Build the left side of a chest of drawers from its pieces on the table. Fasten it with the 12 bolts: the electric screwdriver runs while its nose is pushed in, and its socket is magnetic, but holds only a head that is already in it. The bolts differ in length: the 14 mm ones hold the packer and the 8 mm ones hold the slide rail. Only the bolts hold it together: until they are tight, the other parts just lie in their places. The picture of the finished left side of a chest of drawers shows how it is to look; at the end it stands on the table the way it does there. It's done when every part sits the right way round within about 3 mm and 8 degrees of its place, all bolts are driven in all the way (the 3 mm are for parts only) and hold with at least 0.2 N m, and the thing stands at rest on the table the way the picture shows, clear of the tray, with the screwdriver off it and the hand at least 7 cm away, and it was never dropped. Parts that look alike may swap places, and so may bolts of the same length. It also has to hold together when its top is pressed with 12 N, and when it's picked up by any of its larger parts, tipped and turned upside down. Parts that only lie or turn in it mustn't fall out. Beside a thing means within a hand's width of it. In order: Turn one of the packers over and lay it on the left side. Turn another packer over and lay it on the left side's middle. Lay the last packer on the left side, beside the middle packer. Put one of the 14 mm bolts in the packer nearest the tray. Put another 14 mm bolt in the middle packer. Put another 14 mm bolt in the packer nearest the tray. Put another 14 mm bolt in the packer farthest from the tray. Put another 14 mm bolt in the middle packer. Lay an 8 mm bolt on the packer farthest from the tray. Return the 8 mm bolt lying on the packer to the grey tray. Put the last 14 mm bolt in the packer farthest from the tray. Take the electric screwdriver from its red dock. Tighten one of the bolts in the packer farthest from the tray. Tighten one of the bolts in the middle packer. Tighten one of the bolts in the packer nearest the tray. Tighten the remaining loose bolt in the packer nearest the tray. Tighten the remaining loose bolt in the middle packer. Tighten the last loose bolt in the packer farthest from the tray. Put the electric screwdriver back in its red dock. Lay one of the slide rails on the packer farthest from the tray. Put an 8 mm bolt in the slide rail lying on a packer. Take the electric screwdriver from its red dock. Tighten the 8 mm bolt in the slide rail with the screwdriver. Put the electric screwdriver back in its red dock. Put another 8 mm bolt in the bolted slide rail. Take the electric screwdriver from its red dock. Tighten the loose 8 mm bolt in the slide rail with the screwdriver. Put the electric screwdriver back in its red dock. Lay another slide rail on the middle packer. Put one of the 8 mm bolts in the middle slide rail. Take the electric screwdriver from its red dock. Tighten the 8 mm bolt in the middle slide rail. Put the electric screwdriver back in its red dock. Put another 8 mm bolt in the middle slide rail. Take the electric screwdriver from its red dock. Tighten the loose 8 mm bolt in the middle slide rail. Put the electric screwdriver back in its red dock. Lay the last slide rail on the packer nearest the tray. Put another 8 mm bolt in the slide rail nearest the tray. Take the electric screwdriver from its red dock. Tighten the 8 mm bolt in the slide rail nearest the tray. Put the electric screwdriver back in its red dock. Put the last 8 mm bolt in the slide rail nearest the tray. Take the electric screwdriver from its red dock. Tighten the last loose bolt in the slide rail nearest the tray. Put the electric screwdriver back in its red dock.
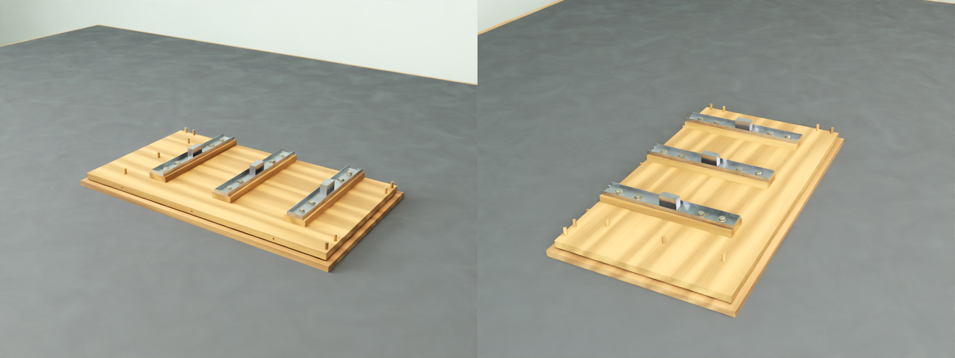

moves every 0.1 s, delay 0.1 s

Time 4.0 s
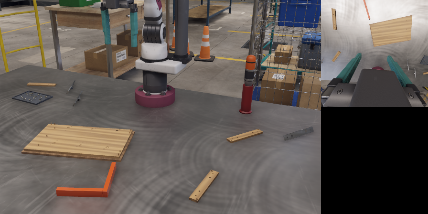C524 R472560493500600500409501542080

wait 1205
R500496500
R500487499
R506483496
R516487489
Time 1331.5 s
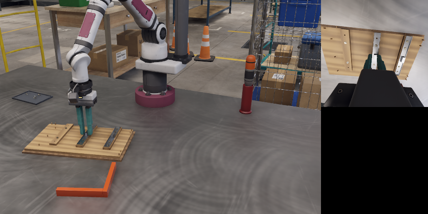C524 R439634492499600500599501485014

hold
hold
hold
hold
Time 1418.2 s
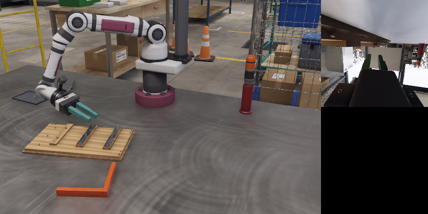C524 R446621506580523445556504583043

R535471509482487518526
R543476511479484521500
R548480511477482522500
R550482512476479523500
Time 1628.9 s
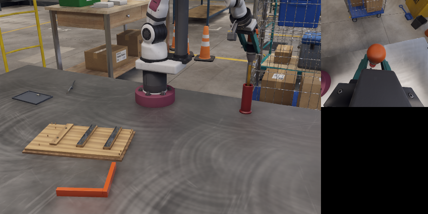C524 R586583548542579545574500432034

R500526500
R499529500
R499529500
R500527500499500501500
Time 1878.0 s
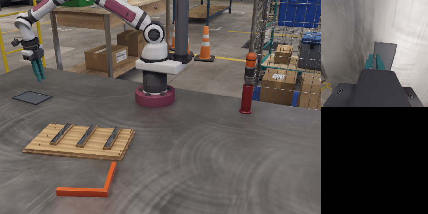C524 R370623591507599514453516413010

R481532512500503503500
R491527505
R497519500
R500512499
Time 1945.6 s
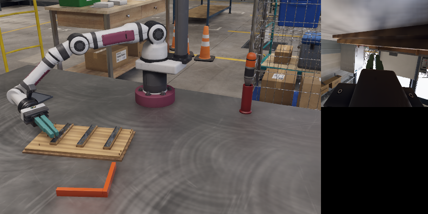C524 R417629481568526431571501570005

R499504500
R499504500
hold
R500502500
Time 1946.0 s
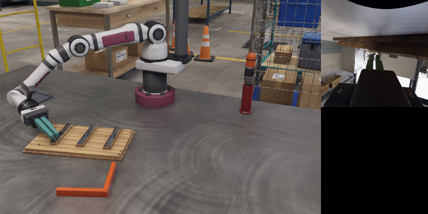C524 R417631481568526431571501571005

R500503500
R500503500
R500504500
hold
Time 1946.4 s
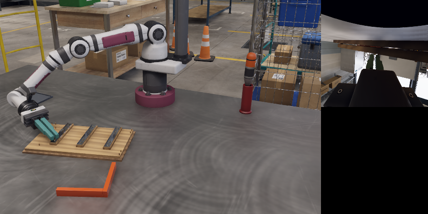C524 R417632481568526431571500570005

R499501500
hold
R500501500
hold
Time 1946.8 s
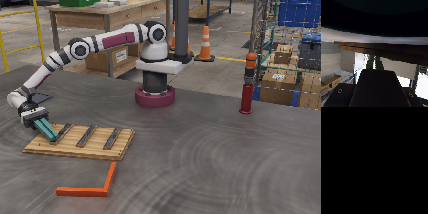C524 R416632481568526431571501570005

hold
hold
hold
hold
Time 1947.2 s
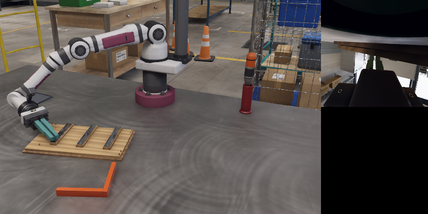C524 R416632481568526431571501570005

hold
hold
hold
hold
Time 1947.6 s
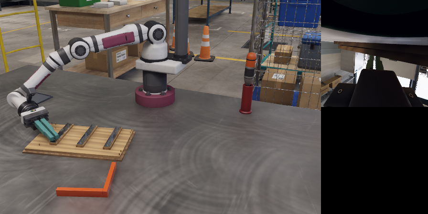C524 R416632481568526431571501570005

hold
hold
hold
R501501500
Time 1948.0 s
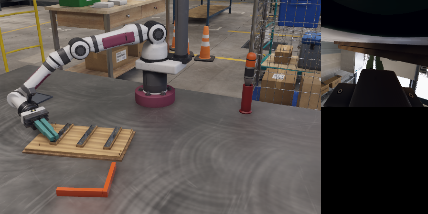C524 R416632481568526431571501570005

R501501501
hold
hold
hold
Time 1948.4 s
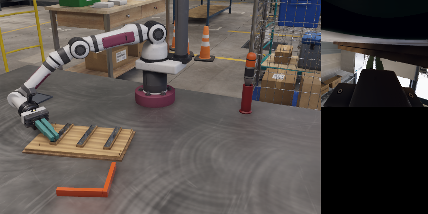C524 R417632481568526431571501570005

hold
hold
hold
hold
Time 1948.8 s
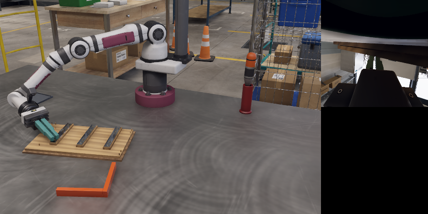C524 R417632481568526431571501570005

hold
hold
hold
hold
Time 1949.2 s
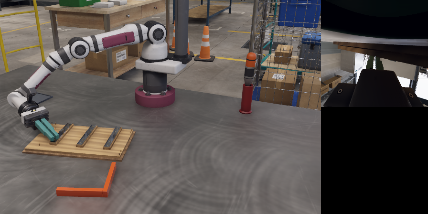C524 R417632481568526431571501570005

R500500500500500500514
R500500500500500500504
hold
hold
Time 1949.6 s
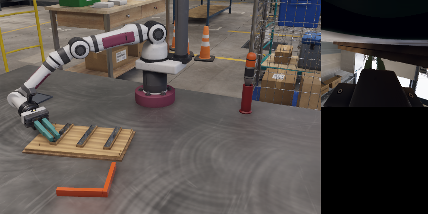C524 R417632481568526431571501570008

hold
hold
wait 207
R500492500
R501482500500500501540
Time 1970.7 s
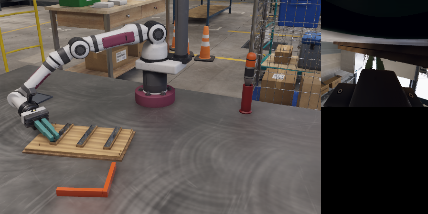C524 R417632481568526431571500570008

R507473502497497505540
R515467505494493510540
R527467509491490515540
R539470513489487518531
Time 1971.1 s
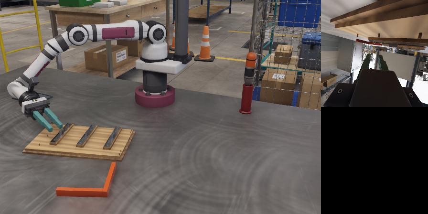C524 R421620483568529433566513574038

R545476516487484520500
R546481518485482522500
R546484518484480522500
R547485517484478522500
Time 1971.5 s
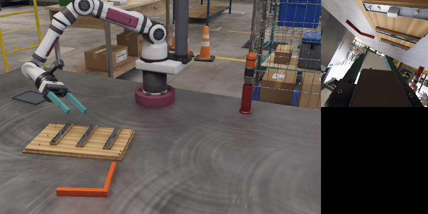C524 R440610489571539441541546579062

R547487518483476522500
R547488518482474522500
R549488518481472521500
R550488519480471520500
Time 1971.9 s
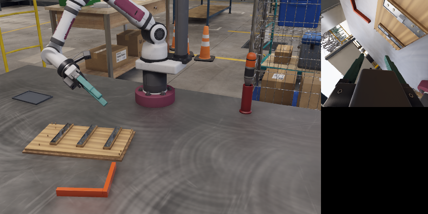C524 R460605497573550454494572569062

R550488520479469519500
R548488520479468519500
R547488520480466517500
R547489520480465515500
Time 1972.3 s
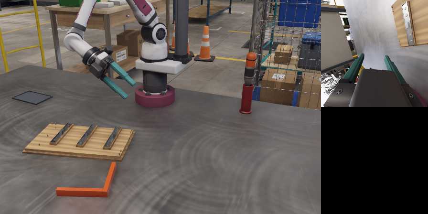C524 R484599506573562472443578525062

R547489519479464513500
R548487518479464512500
R548486517480463510500
R548487517481462508500
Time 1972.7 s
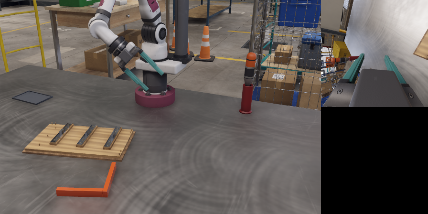C524 R502594513570570488429566475062

R549487518482462506500
R550487518482461504500
R550487519483461502500
R549487520484462500500
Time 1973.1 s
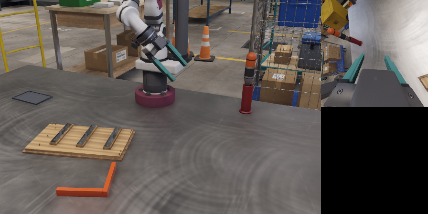C524 R526588522563577509458544420062

R548487519485463498500
R548487519486464497500
R547487518488465495500
R546488517489466494500
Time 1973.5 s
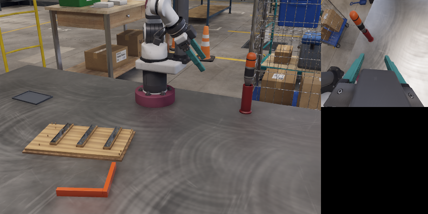C524 R546583530555580525507525403062

R548490518490467493500
R549493519491469493500
R550496518493471492500
R548500516494473492500
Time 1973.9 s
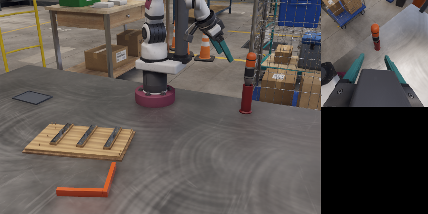C524 R567580538546580538552510415062

R539510512495478492500
R529518508496483493500
R516519505498490495500
R505516502
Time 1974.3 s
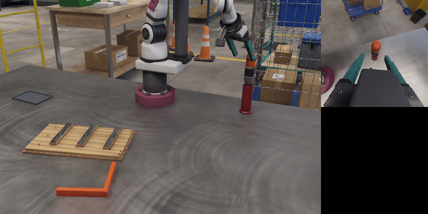C524 R579586542542579545572501431062

R501511501
R500506500
R500503500
R500501500500499500500
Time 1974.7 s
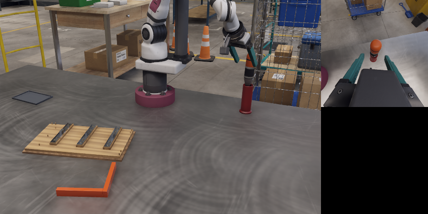C524 R579590542542579545573500432062

hold
hold
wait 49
R500501500
R501503501501500501500
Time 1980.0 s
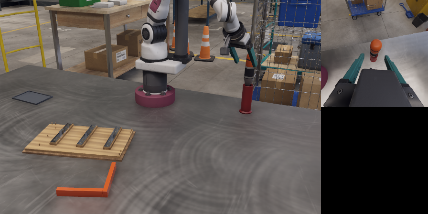C524 R579590542542578546574500432062

R503506504502500502500
R506510507502500502500
R509514509
R510516510
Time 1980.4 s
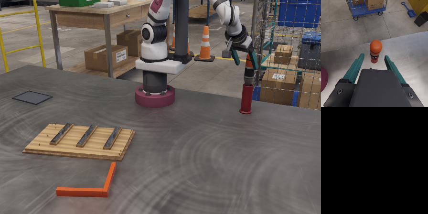C524 R582594545540578548574504432062

R509517511
R508515509
R506512506
R504508504
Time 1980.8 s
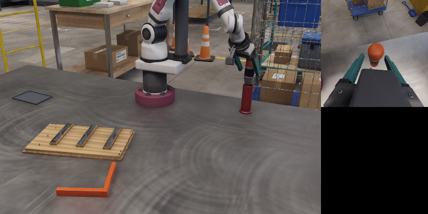C524 R585601548540578548574504432062

R502505503
R501503502
R501502501
hold
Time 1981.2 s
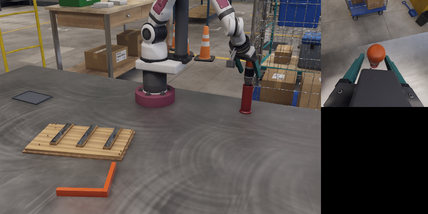C524 R586602549540578547573503432062

R500500500
R500500500500500500460
R500500500500500500460
R500500500500500500460
R500500500500500500460
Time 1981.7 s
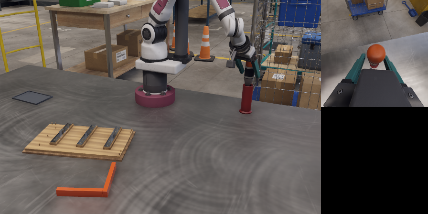C524 R586602550540578547573503432034

R500500500500500500466
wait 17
R500498500
R500496500
R500491500
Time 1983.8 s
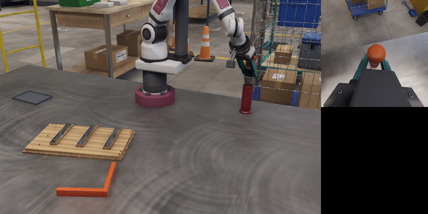C524 R586602550540578547573503432034

R500485499499500499500
R500477498
R500470499499500499500
R501465499
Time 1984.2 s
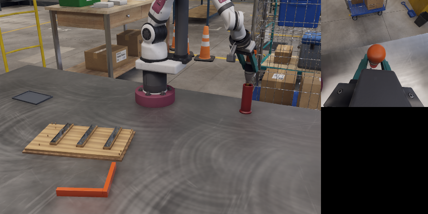C524 R586593549541579546573502432034

R502462499500500499500
R501463499500500499500
R501465499500500499500
R498465498500501500500
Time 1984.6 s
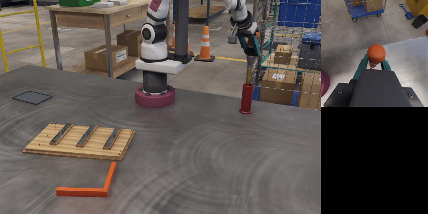C524 R586577549542579545573500432034

R493462495500503501500
R481466491499506502500
R465478487499508504500
R454489484499510505500
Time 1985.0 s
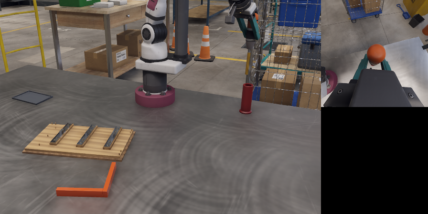C524 R580564546543580541568501427034

R450497481499512506500
R449501479499513506500
R449503478498514506500
R448505477498515507500
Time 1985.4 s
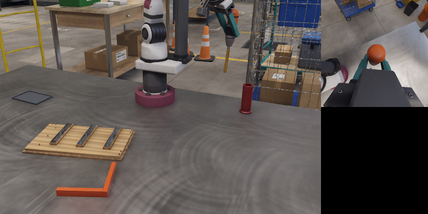C524 R556563536545584530551504414034

R449507478498515507500
R450508480498516506500
R449507480498517506500
R449507479498517505500
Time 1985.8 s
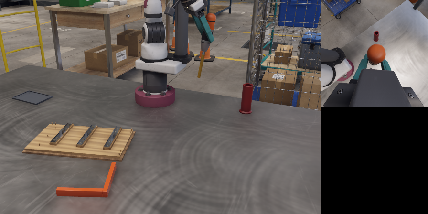C524 R534566527544588517528504404034

R450508478498518505500
R450508477498519505500
R450508478497519504500
R449508479497519503500
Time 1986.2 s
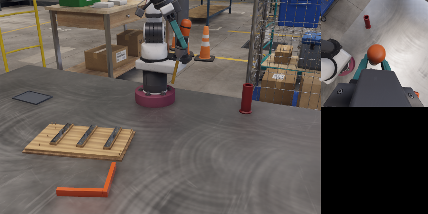C524 R513569518543590502500502400034

R449507478497519502500
R449506478498519502500
R448504479498520501500
R448504481497520500500
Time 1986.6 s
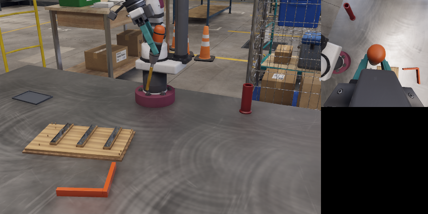C524 R494571510541590489476499403034

R448504481497519500500
R448505481497519500500
R448506480497519499500
R448506480496518498500
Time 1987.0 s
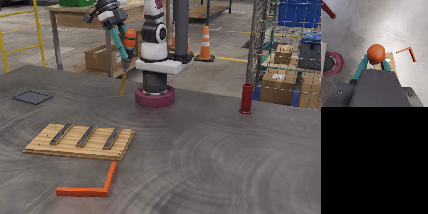C524 R472573501538589474450496414034

R449507480496517497500
R449508479497517497500
R448508478497517497500
R447508478496516497500
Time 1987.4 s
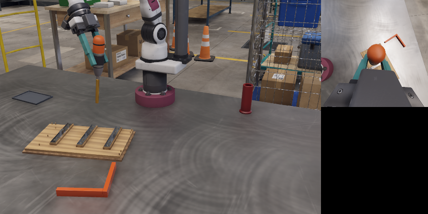C524 R447576491534585460428497431034

R447510478496515497500
R450514478496514497500
R452520478496513497500
R460526482497511497500
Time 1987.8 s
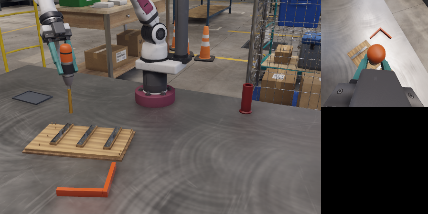C524 R428581483531581451417498445034

R470531489497509498500
R481529495498506499500
R491523499
R498516501
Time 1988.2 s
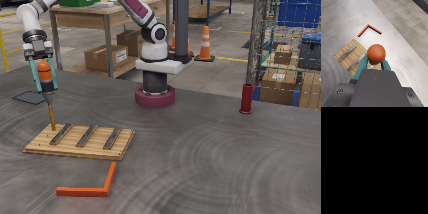C524 R417593479529579445411500454034

R500509501
R500505500
hold
hold
